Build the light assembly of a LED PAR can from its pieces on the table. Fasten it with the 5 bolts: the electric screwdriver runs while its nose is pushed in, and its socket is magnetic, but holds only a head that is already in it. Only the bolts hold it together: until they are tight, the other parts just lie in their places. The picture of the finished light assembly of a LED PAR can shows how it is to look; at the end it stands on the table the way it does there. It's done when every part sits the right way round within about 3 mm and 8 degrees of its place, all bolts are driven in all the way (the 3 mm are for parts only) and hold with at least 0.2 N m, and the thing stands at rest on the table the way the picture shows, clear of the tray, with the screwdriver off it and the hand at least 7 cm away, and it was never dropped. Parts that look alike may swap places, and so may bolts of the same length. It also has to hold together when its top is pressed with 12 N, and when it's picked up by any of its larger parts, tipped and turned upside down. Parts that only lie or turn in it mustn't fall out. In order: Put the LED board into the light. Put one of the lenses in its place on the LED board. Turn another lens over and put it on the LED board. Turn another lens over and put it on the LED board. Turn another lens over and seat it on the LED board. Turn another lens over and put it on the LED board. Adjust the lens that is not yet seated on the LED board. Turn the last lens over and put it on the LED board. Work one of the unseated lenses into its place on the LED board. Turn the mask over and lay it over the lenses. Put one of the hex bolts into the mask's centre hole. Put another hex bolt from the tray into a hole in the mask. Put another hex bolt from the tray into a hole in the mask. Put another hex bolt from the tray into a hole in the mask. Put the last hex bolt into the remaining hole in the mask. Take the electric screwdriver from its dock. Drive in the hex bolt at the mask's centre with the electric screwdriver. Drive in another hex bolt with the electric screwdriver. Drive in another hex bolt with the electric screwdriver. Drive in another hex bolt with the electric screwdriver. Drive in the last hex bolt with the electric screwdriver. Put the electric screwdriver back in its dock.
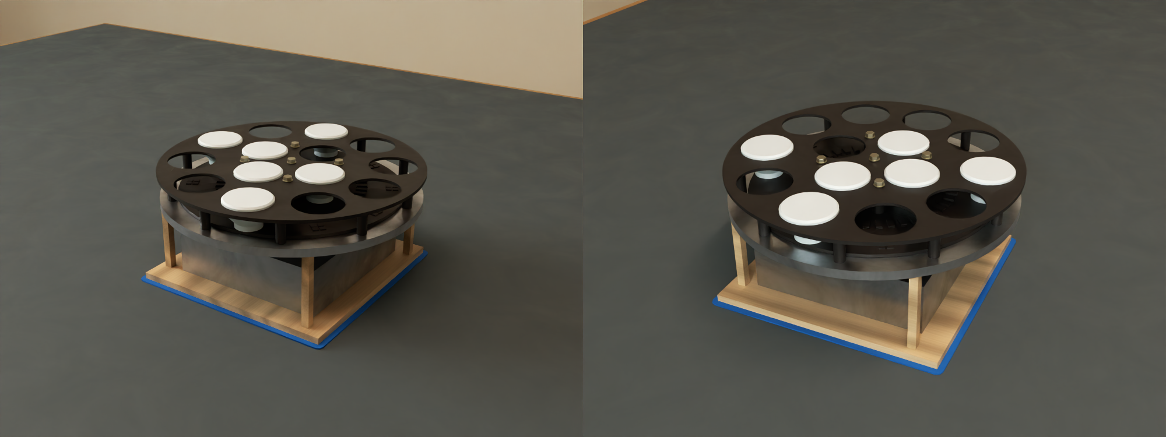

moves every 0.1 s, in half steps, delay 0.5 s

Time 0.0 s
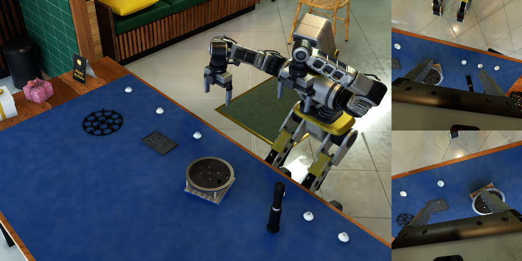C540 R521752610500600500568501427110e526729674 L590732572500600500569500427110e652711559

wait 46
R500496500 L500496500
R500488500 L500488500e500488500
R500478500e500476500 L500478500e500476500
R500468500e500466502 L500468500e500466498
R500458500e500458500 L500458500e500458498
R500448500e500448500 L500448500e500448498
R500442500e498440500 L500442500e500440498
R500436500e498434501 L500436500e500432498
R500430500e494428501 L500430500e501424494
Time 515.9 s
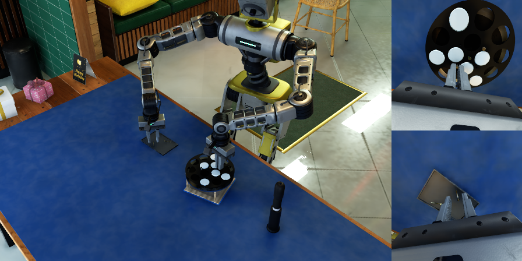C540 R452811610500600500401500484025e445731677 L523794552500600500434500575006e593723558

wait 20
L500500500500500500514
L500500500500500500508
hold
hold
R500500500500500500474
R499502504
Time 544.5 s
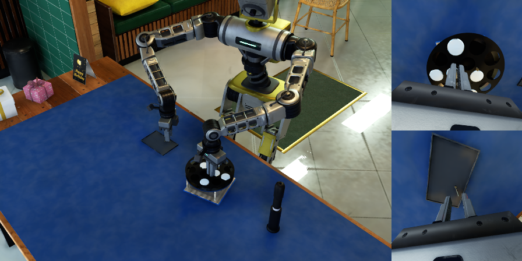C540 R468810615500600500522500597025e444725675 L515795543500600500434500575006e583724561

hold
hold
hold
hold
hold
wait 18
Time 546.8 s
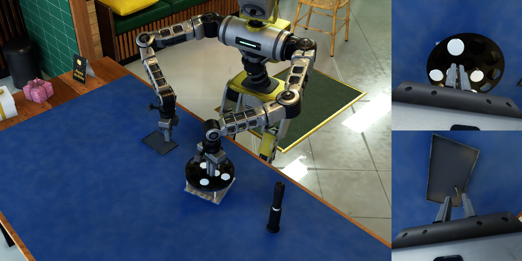C540 R468810615500600500522500597025e444725675 L515795543500600499434500575006e583724561

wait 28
L500500500500500500514
L500500500500500498508
hold
hold
R498500501500500500474
R493504504500496500500
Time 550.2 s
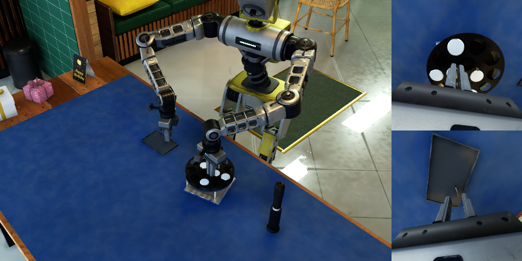C540 R468810615500600500522500597025e444725675 L515795543500600499434500575008e583724561

R486508507500494500500
R481510512500492500500
R479512511500492500500
R485514509500494500500
R493514504
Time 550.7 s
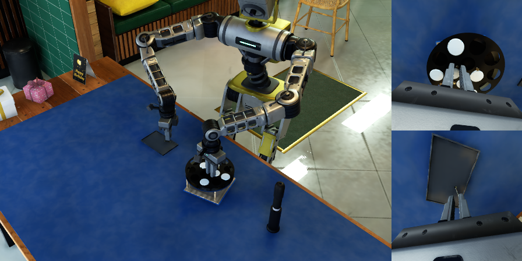C540 R468810615500600500522500598000e444725675 L515795543500600500434501575014e583724561

R496510501500498500500
R499508498
R500506498
R500504500
hold
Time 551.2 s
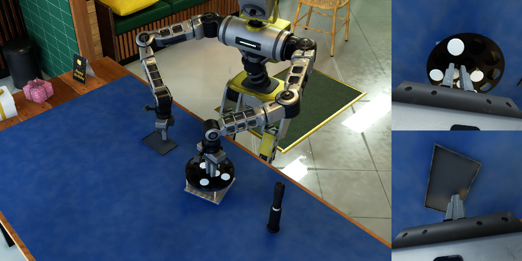C540 R464814617500600500516500599000e443726678 L515795543500600500434501575014e583724561

R499502498
R498502491
R498502485
R498502481
R498504481
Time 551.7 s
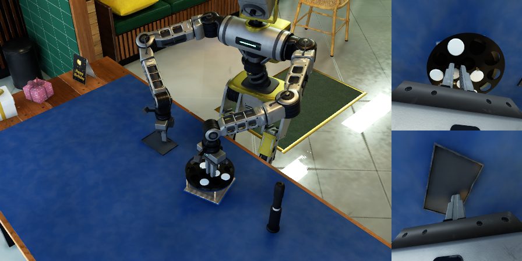C540 R463815617500600500515500599000e443727678 L515795543500600500434501575014e583724561

R498504483
R499504487
hold
R500502498
R500498500
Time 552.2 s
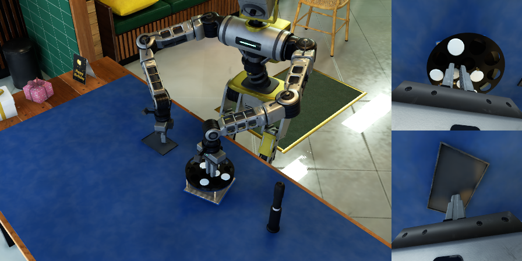C540 R463815614500600500515500599000e444727675 L515795543500600500434501575014e583724561

R500494500500500500526
R504486499
R508482500
R515484499
R518488500
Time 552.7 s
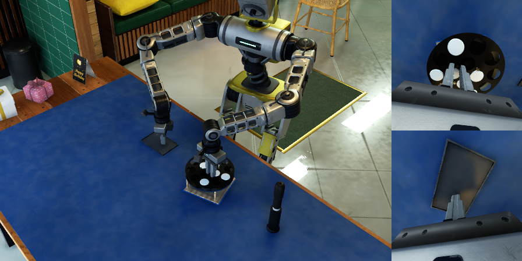C540 R463815612500600500515500599000e445727673 L515795543500600500434501575014e583724561

R518492502
R514494503
hold
hold
hold
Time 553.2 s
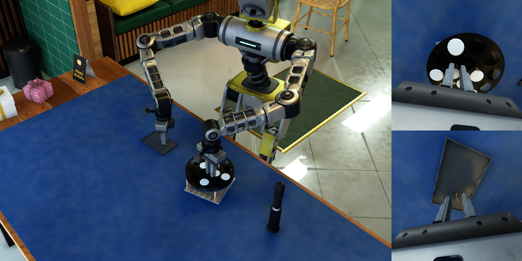C540 R465812612500600500515500599026e444726673 L515795543500600500434501575014e583724561

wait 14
R500500500500500500486
R500502498
R501502496
R501506494
R499508494
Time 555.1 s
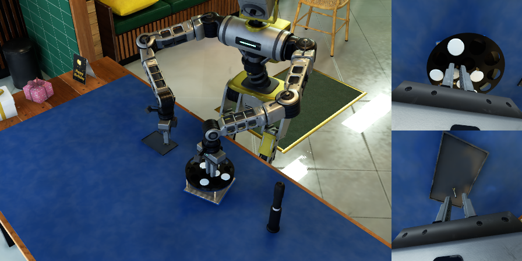C540 R467811612500600500515500599026e444726673 L515795543500600500434501575014e583724561

R499510496
R500512498
R500512500
R500510498
R500510498
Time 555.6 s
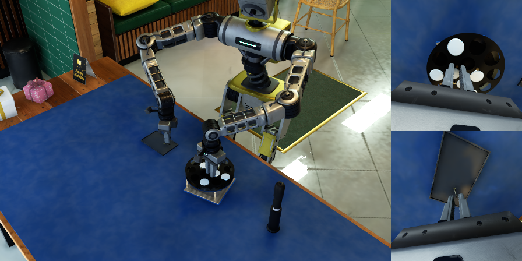C540 R467811611500600500515500599012e445726673 L515795543500600500434501575014e583724561

R502510500
R501508502
R500506500
hold
R500504500
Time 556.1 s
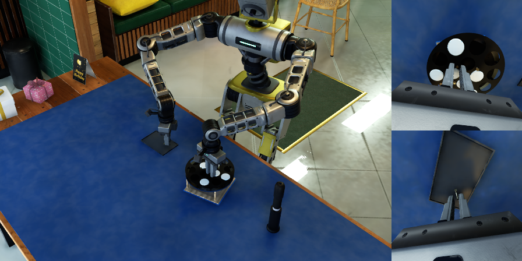C540 R467814611500600500515500599012e445728671 L515795543500600500434501575014e583724561

hold
R498502500
R499502498
R500504500
R500504500
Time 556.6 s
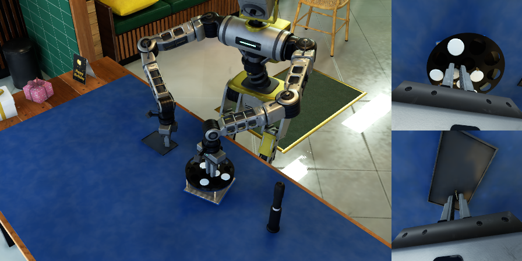C540 R468816611500600500515500599012e446729671 L515795543500600500434501575014e583724561

R500504500
R500500500
hold
hold
hold
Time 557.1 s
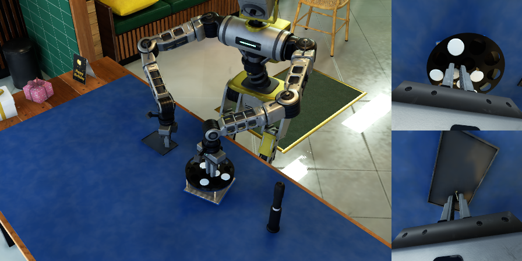C540 R467817610500600500515500599012e446729671 L515795543500600500434501575014e583724561

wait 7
R500500500500500500488
L500498500
hold
L500496500
L500494500
R500496502 L500490500
R500486502 L500490500
R501474502 L500488500
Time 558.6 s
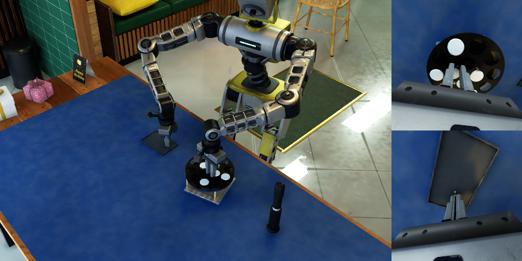C540 R467817610500600500515500599001e446729671 L515795543500600500434501575014e583724561

R502466500 L500486500
R503464495499494498500 L500484500
R505464489495486495500 L500484502
R508470483490476489500 L497484503
R512478476483466486500 L495482505
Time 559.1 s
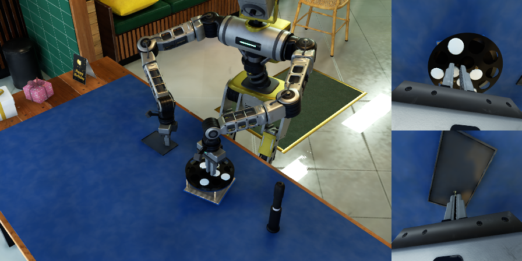C540 R467815611500600500515500599001e445729671 L515793543500600500434501575014e583723560

R513484472479458485500 L492480508
R513486472475454486500 L489480512500500500505
R513484470472452487500 L486480513
R515484471470452488500 L484480517500500500497
R515484471467454490500 L481478518
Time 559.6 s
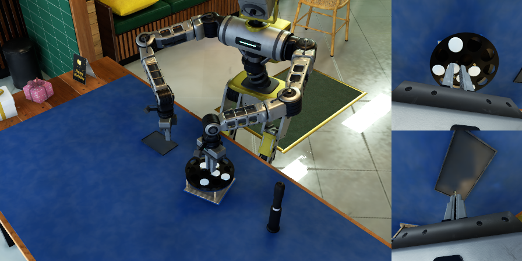C540 R469806608505600495502505600001e444725674 L514789544500600500433501575014e583721560

R515486471467456492500 L478478521
R516486469467456494500 L475478525
R516484469464456495500 L473478526
R515484471462458497500 L472478528
R515484473460458496500 L472476530
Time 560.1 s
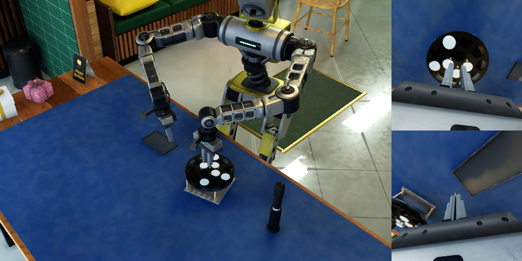C540 R473802600524594477463530588001e443726678 L511783547500600500433500575016e581719560

R517482471459460498500 L470476530
R517482471456462502500 L471478528
R515482473456464504500 L472480528
R515482473454466503500 L475482527
R513480472452468505500 L475482525
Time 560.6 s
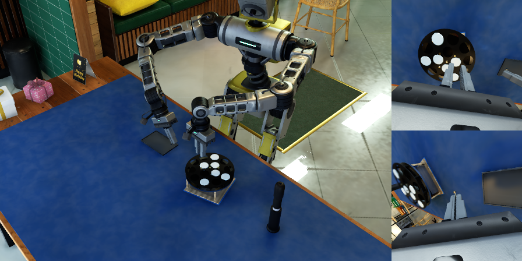C540 R477798592541583461436556553001e444730681 L504777554500600499433501575016e576716562

R513480472451470507500 L476484521
R513480472451472508500 L480486522
R515482473451474508500 L483490519
R513482472449476508500 L486494517
R511482472448478510500 L488498514
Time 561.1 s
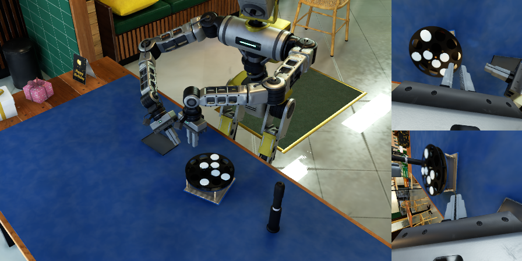C540 R481793585555565447426567504001e446737683 L497771562500600500433501575016e569713566

R513480472448480512500 L489502510
R515478473446484511500 L490504506
R513480474446486511500 L493506504
R512482476448490512500 L495508505
R512482476452492511500 L497508503
